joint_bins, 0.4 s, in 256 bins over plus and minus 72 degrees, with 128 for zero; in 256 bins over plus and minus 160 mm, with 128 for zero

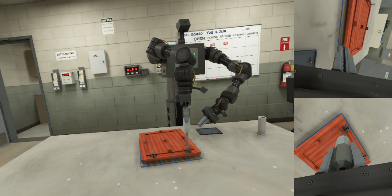R joints 93 18 -125 54 -63 22 68, 659 -288 209, 0 0 -100, 89 -46 0, 34. L joints 64 10 -125 77 10 3 -34, 481 -104 81, 11 -85 -51, -16 -52 84, 2. Torso joints 848. Base. Camera 1255 -586 428, -97 18 -16, 20 98 -9

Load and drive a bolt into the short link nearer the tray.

128 128 128 128 128 128 128 56 116 122 127 104 156 150 60 9 128 128 128 128
